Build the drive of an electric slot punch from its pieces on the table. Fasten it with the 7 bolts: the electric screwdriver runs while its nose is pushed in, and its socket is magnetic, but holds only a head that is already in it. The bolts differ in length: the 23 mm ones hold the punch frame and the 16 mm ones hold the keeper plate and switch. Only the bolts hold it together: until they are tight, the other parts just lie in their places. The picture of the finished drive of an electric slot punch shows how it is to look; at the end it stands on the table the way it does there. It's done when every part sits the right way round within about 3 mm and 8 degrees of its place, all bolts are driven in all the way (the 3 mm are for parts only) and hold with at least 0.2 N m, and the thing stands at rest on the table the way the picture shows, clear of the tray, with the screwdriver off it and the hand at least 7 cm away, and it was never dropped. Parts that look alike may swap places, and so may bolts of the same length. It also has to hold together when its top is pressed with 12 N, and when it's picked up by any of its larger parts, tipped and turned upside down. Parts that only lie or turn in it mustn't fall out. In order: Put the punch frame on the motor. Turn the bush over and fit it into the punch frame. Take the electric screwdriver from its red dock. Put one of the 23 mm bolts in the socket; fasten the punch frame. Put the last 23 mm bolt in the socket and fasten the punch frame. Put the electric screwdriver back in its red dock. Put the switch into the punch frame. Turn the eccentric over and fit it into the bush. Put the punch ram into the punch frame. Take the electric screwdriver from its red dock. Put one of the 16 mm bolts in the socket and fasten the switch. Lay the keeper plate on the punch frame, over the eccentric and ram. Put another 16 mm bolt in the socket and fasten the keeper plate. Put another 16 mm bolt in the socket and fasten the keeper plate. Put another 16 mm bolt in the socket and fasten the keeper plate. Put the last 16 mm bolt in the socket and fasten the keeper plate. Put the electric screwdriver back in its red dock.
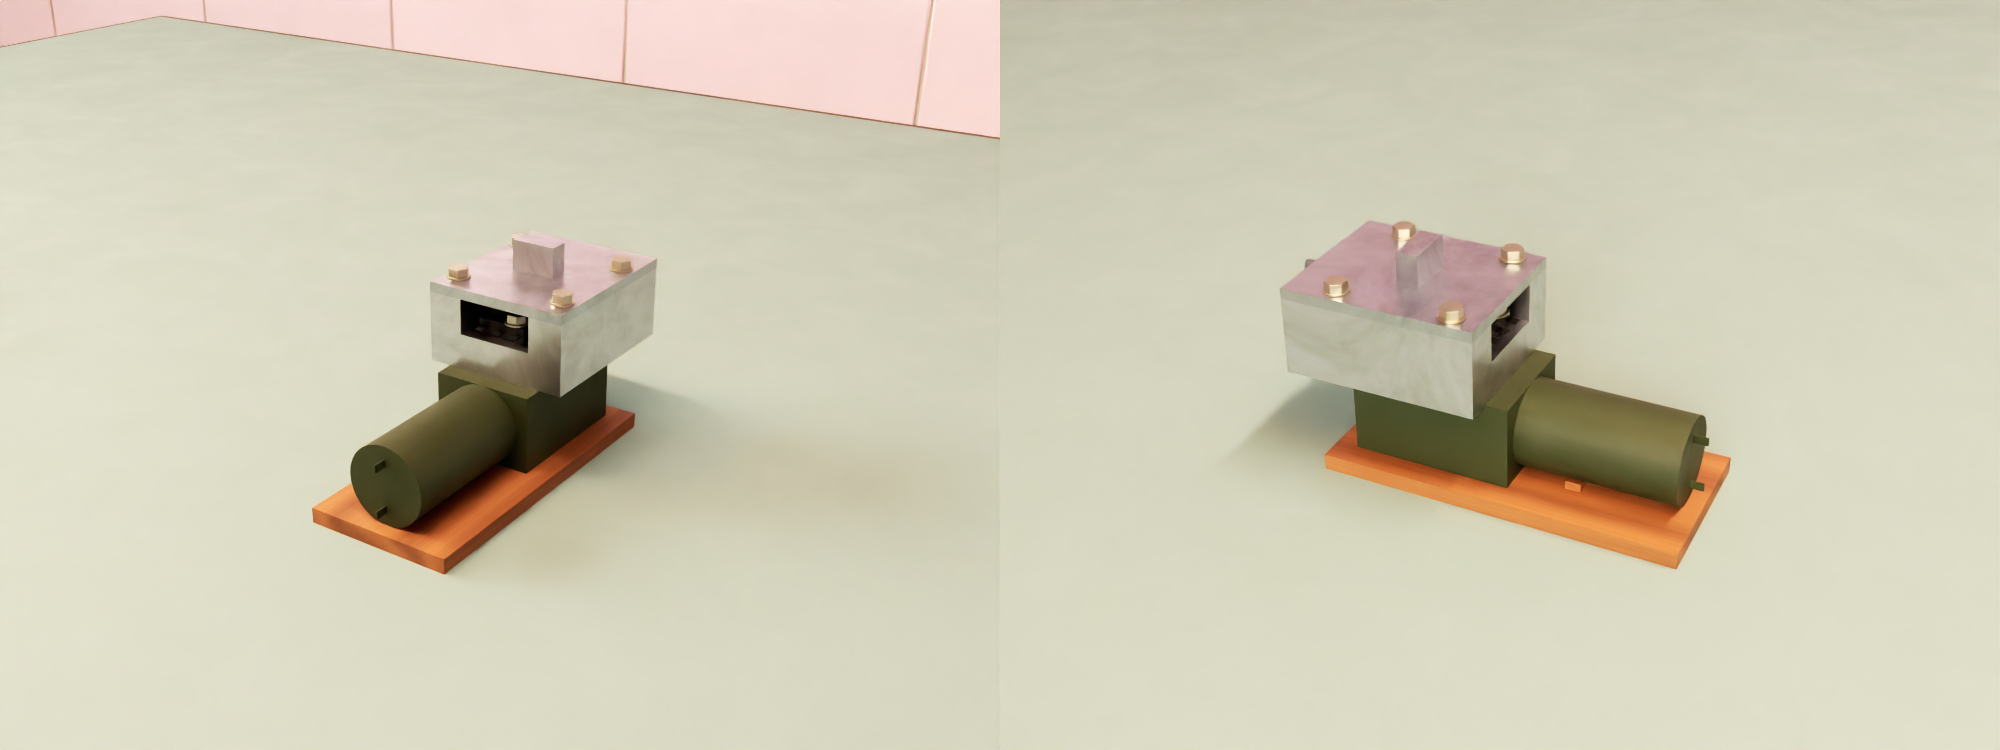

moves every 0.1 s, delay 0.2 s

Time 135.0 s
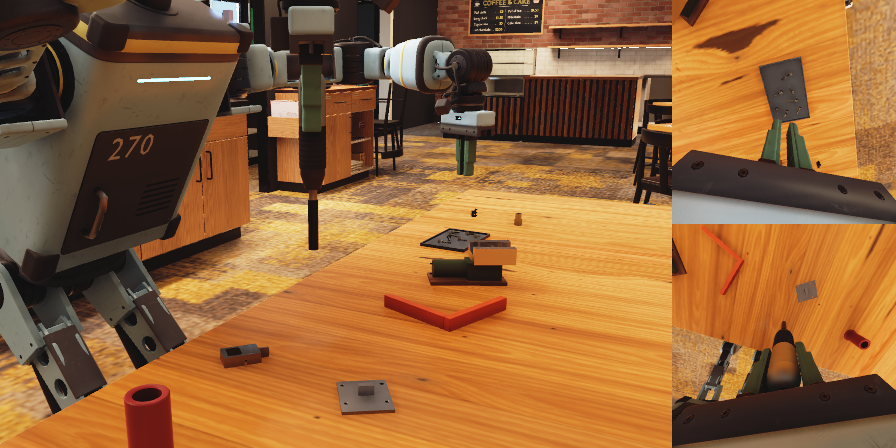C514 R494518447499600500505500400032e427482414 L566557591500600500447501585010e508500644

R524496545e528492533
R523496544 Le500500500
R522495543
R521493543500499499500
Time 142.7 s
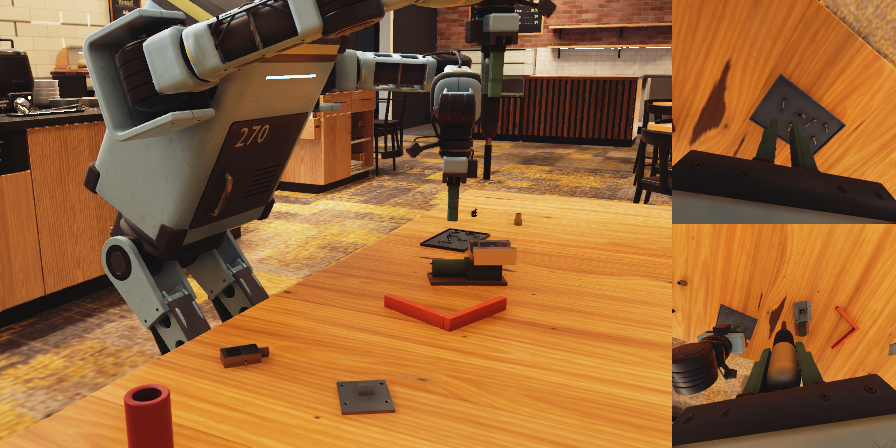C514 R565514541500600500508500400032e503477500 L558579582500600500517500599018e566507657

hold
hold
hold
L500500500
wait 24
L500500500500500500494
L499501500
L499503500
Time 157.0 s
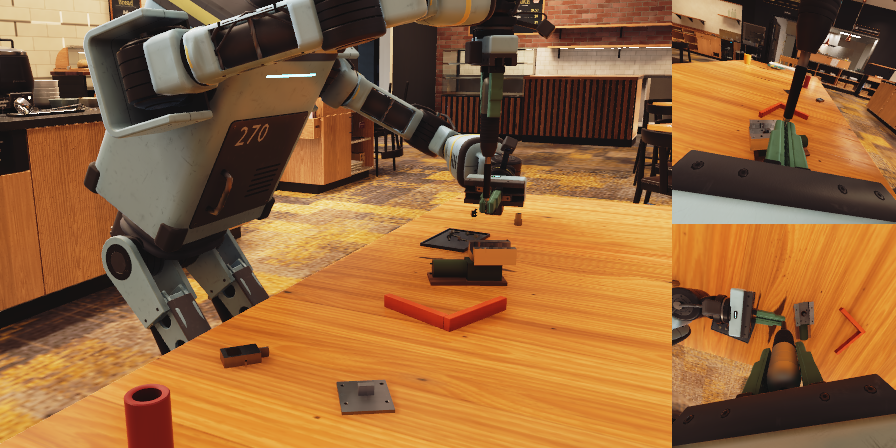C514 R565522541500600500508500400032e503482497 L566563540464512407407500536003e555542661

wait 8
R500499500
R500498500500499500500
R500498500500497500500
R500498500500492500500
R500498501500483500500e500497502
R500499502500475500500
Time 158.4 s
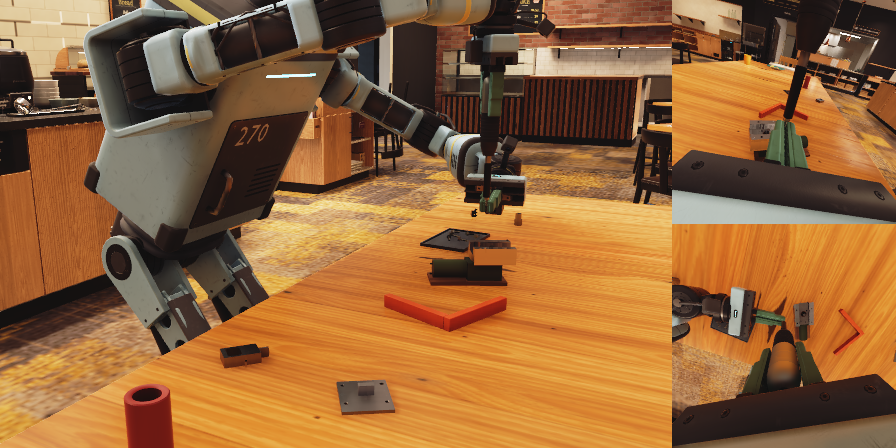C514 R566522541500600500514500401032e503482498 L566562540464511407407500536003e555542661

R499499500500470500500
R499499499500468500500
R500499498500469500500
R501500500500470500500e500500501
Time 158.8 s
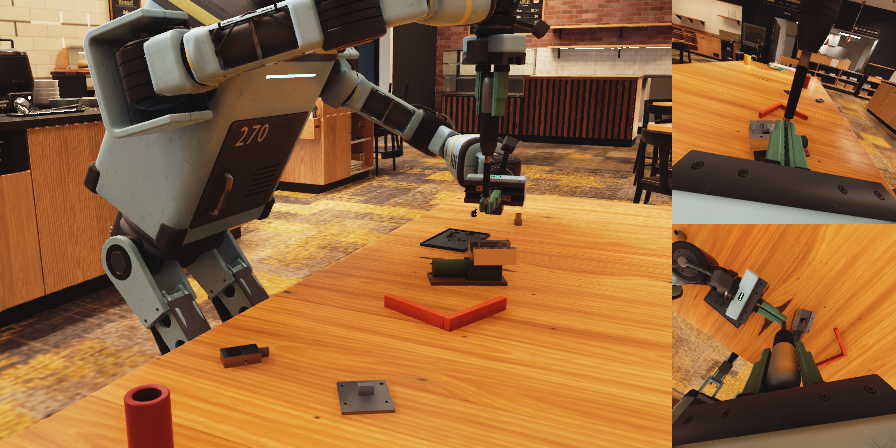C514 R565522541499600500554500416032e504482498 L566562540464511407407500536003e555542661

R501500501500470500500
R501499502500472499500
R500499502500475499500
R499500501500484500500
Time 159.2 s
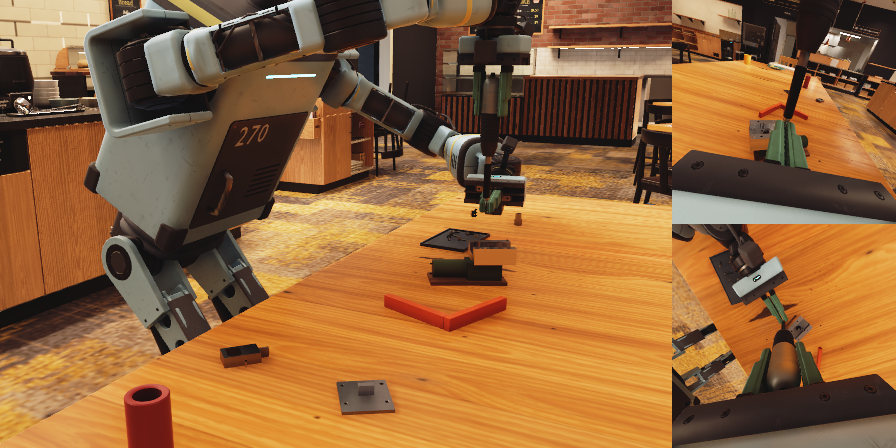C514 R566522541500600500586500448032e504483498 L566562540464512407407500536003e555542661

R499500499500500500500
R499500499500516500500
R499500498500531501500e499496500
R499500499499541501500
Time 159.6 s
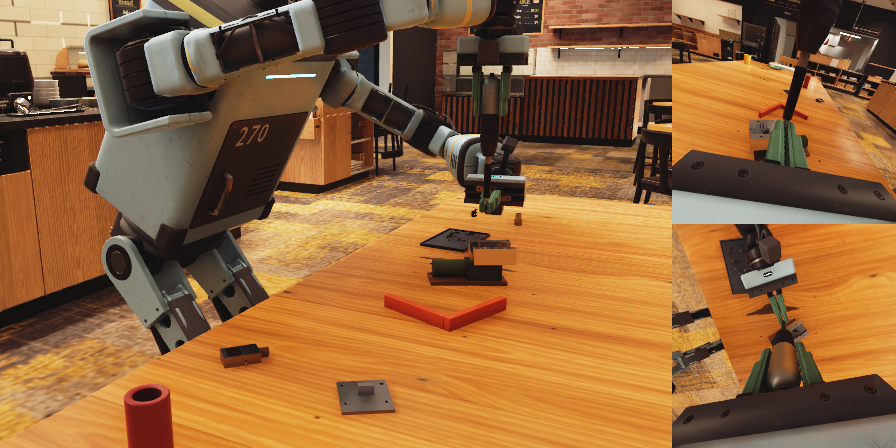C514 R566522541500600500587499451032e504484497 L565563540464512407407500536003e555542661

R499500500499545501500
R499500500499544501500e499496500
R499501499500538501500 Le500500500
R499500499500530501500e499497500
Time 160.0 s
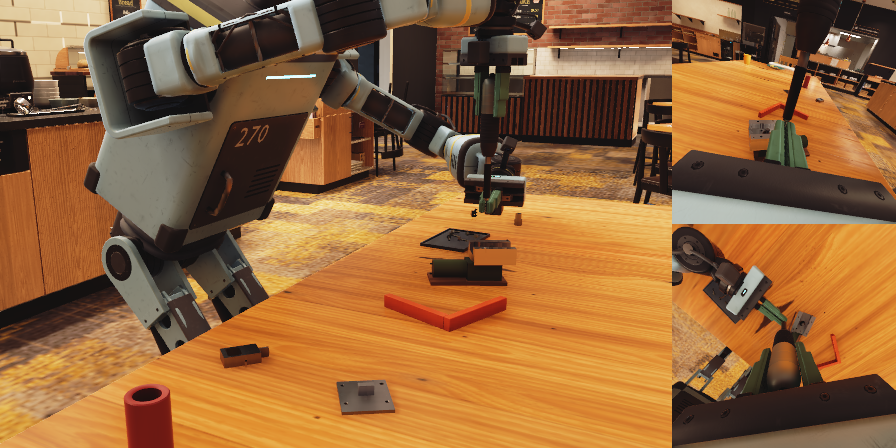C514 R565522541500600500539500408032e503482497 L565563540464512407407500536003e555541661

R498502500499519501500 L499503501500500501500
R499494500499510500500
L499503501
hold
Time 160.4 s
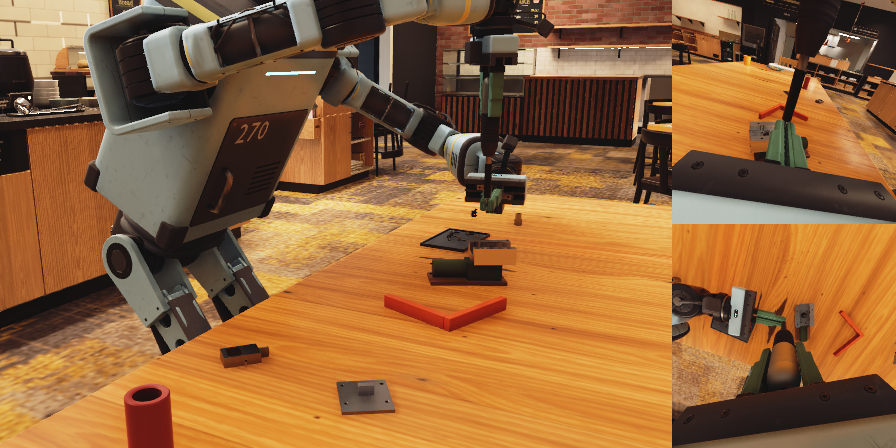C514 R565522541501600500510500400032e503481497 L565562540464511407407500536003e555541661

R499498500
hold
hold
hold
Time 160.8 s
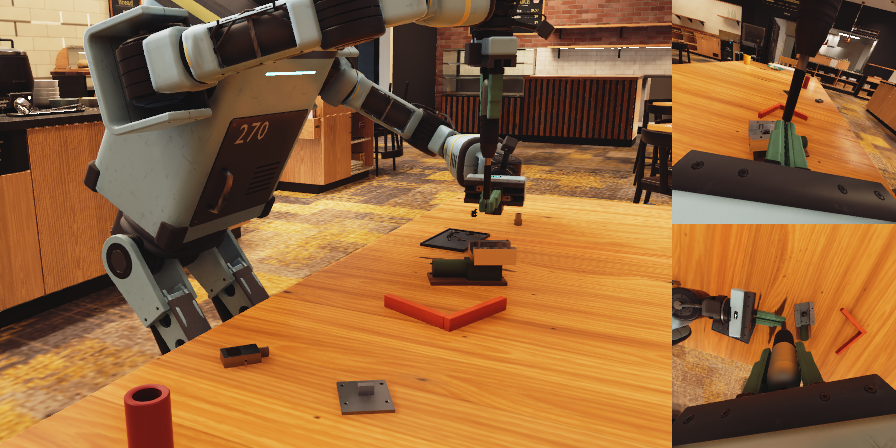C514 R565523541500600500508500400032e503482497 L565562540464511407407500536003e555542661

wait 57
L500501500500500500540
L500501500500500500540
L500500500500500500540
L500499500500500500540
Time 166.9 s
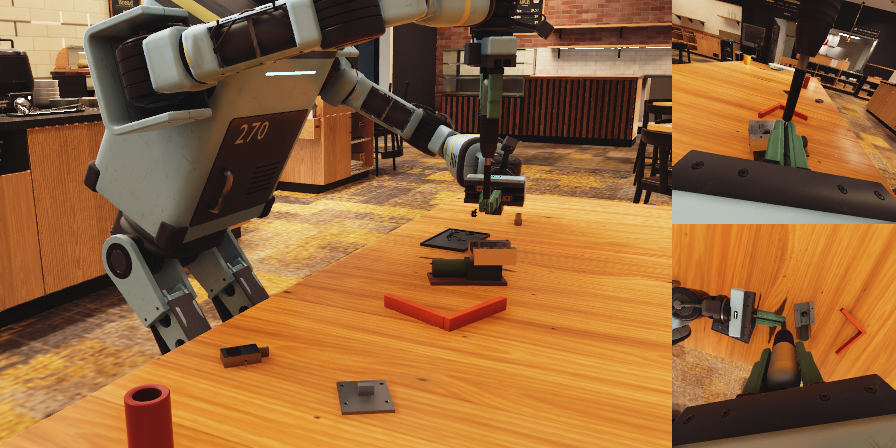C514 R565523541500600500508500400032e503482497 L566563540464511407407500536011e555542661

L500499500500500500540
L499500500500500500538
hold
L500500500
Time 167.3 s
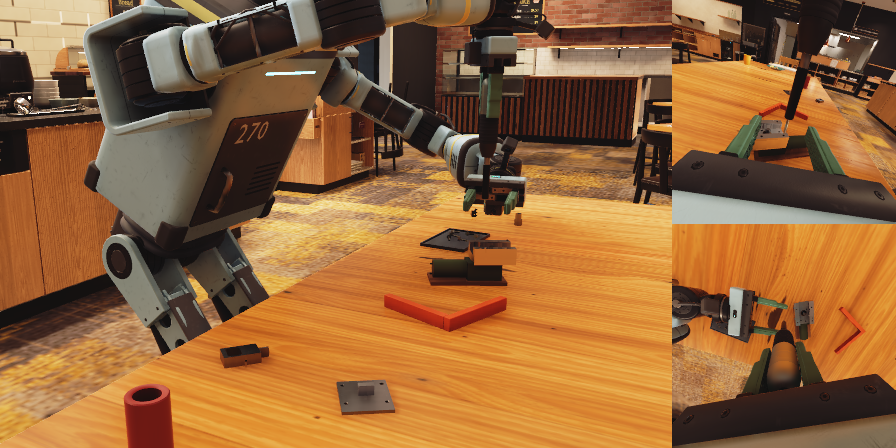C514 R565523541499600500508500400032e503481497 L566563540464511407407500536068e555542661

hold
hold
L500502499502499500500
R500499499 L500506498506496499500
R501500497 L499511497510493498500
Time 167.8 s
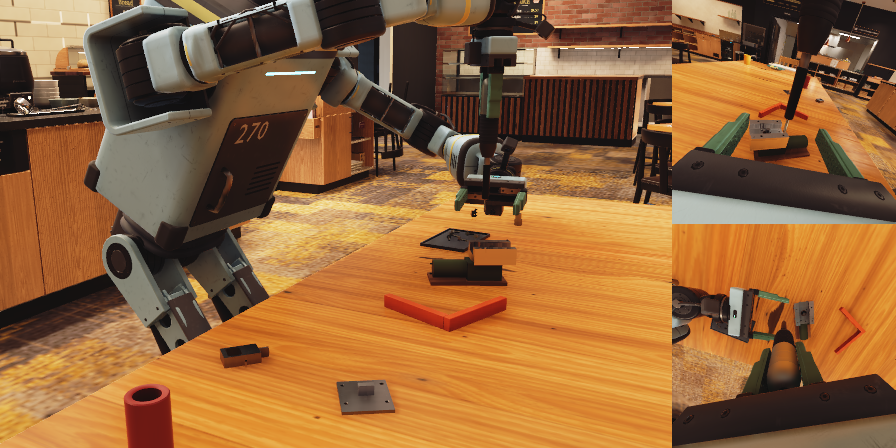C514 R565523541500600500508500400032e503481497 L566563540464512407407500536092e555541661

R501501494 L499514496513490498500
R501502492 L500516497514488497500
R501503491 L500516497514488497500
R501504490 L501514497511490498500
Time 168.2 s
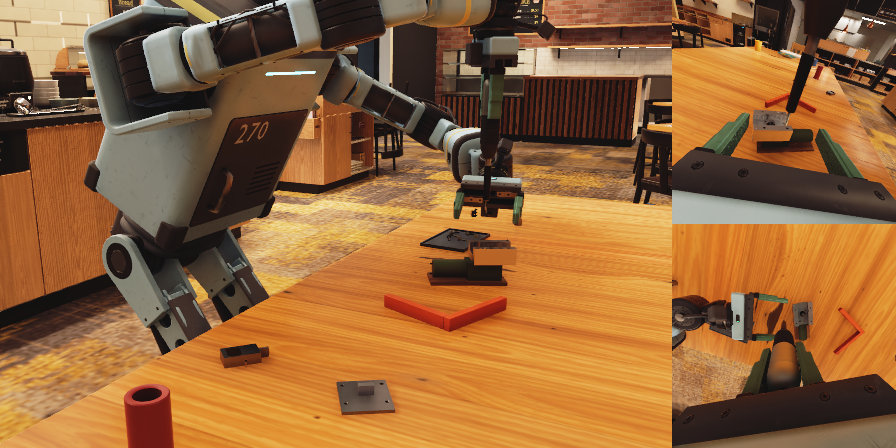C514 R566523539500600500508500400032e503482496 L565568538476527407403498524092e558533662

R501504489 L500511496508491498500
R501504488 L499510495507492498500
R501504487 L500509496506492498500
R501505482 L502511493505494499500
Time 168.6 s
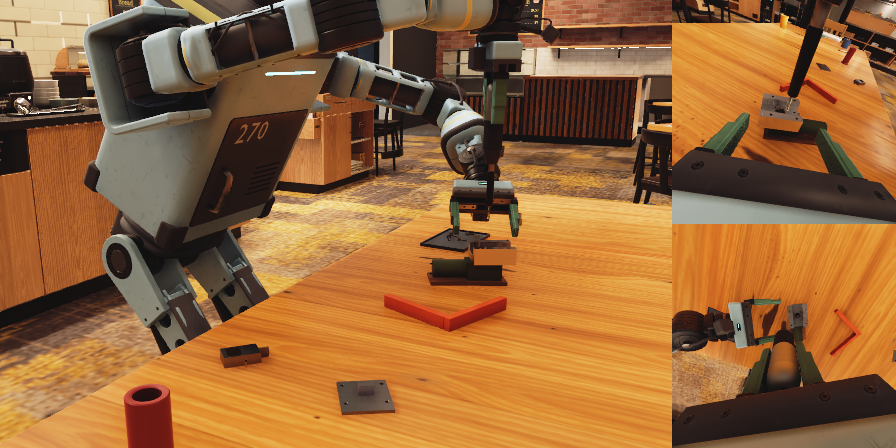C514 R566525535499600500508500400032e502483494 L565573537490541409401498510092e564521658

R501506476499501500500 L504513486
R502509479 L501512483
R502513486500500500500 L499509487
R501513493 L499504492
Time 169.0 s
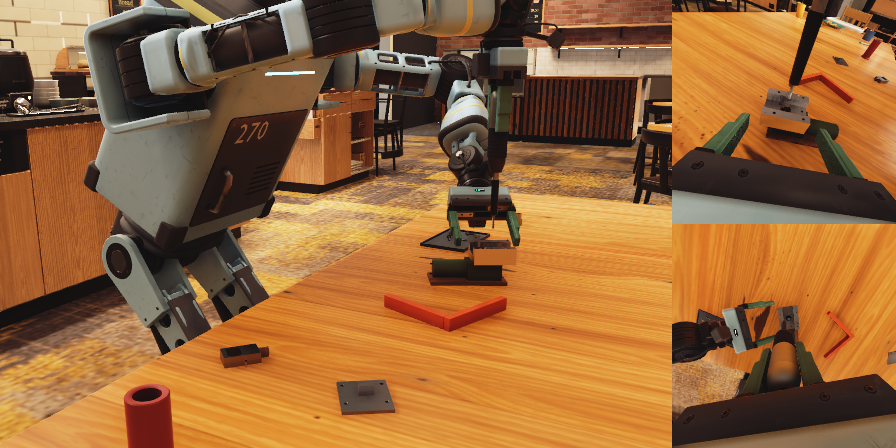C514 R566528525499600499507499400032e500486488 L566579532498547411400500502092e568511645

R500510498 L499502496500500500460
R500506500 L499501499500500500460
R500503500 L499500500500500500460
L500500500500500500460
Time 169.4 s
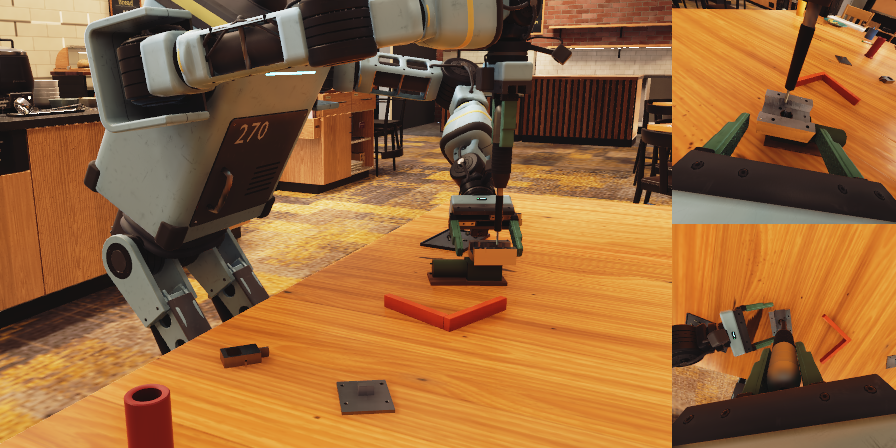C514 R567534523500600499508499400032e500489486 L566580529498547412400500502084e569512642

L500499499500500500490
L500499500500500500490
L500500500500500500490
hold
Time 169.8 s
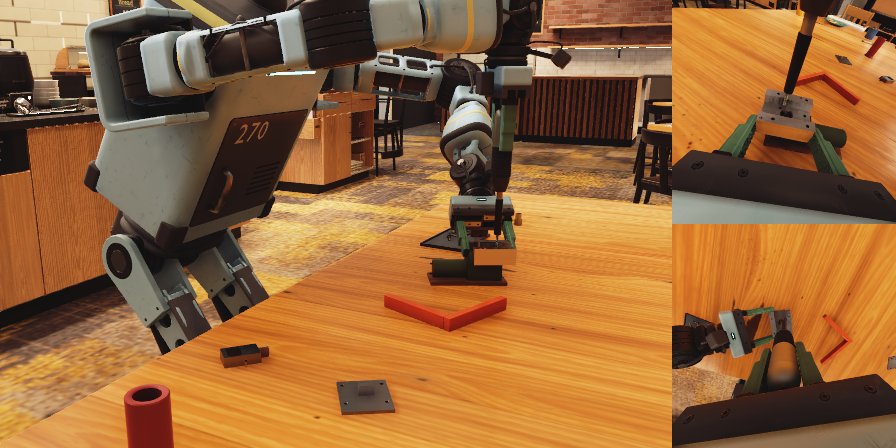C514 R567534523500600499507499400032e500489486 L566581529498547412400499502070e569512642

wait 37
R501499500
R501500499
R501502499
R500503499
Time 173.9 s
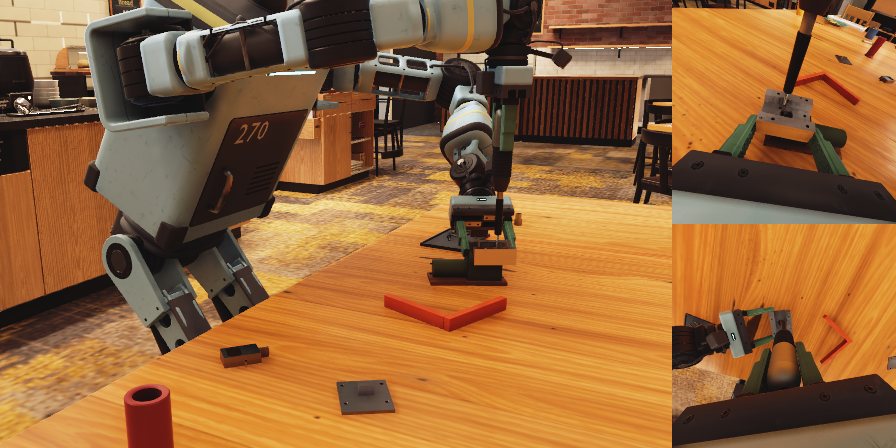C514 R567534523500600499507499400032e500489486 L566581529498547412400500502070e569512642

R500503499e499498499
R501503499
R501502500
R500502501
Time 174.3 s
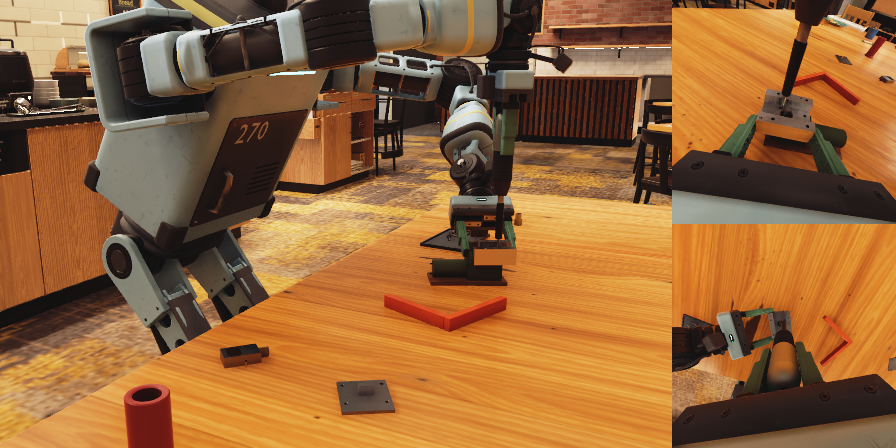C514 R568536522500600499507499400032e500489486 L566581529498547412400500502070e569512642

R499501500
R499500500
hold
hold
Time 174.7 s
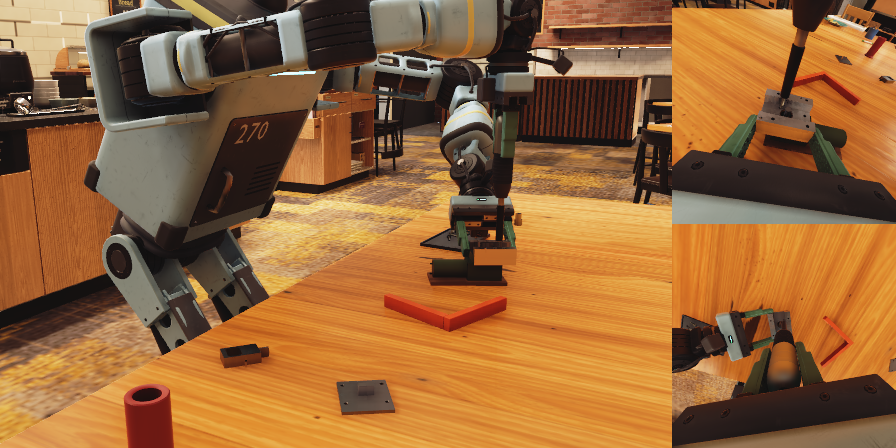C514 R567537522500600499507499400032e500489486 L566581529498547412400500502070e569512642

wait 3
R500501500
R500503500
R500505500
R500508500
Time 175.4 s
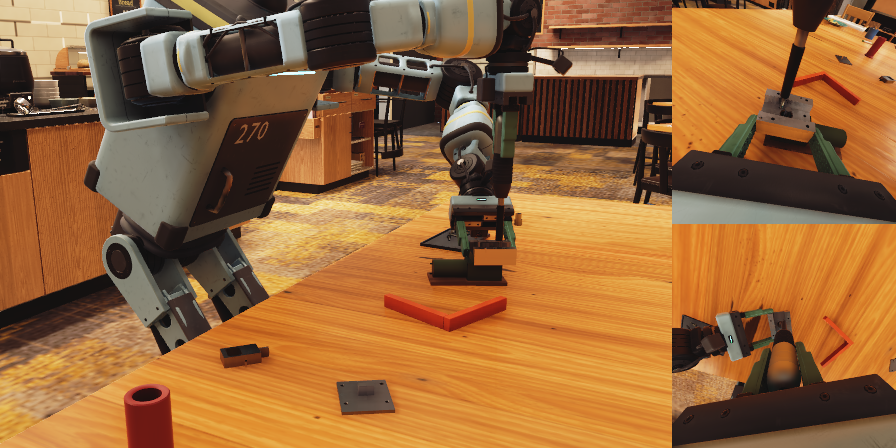C514 R567537522500600499507499400032e500490486 L566581529498547412400500502070e569512642

R500509500
R499508500
R499504499
R499501500
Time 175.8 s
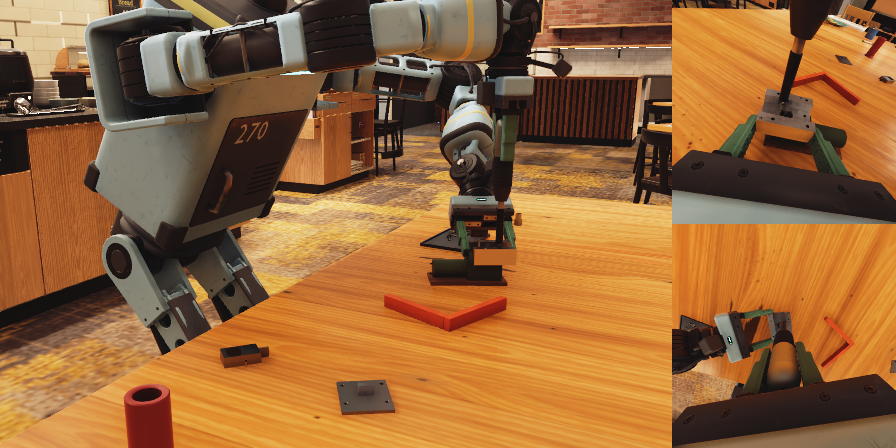C514 R568540522500600499508499400032e500491485 L566581529498547412400500502070e569512642

R500502500
R500503500
R499505500
R499506500
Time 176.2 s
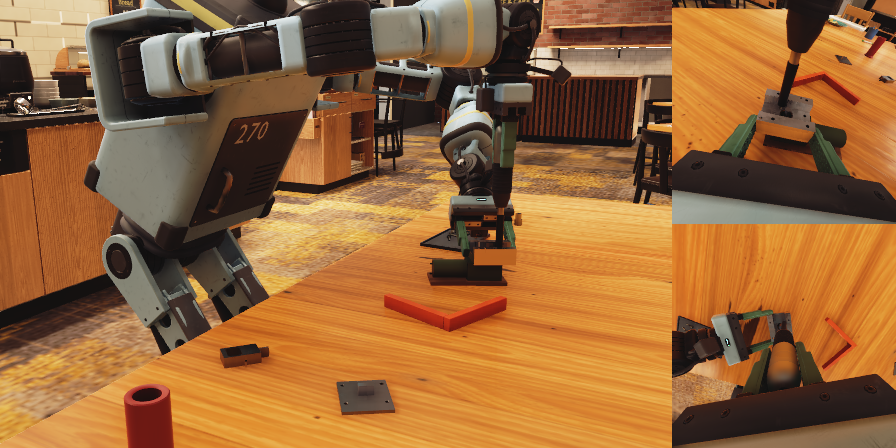C514 R568541522500600500507500400032e500492485 L566581529498547412400500502070e569512642

hold
hold
hold
R499504500
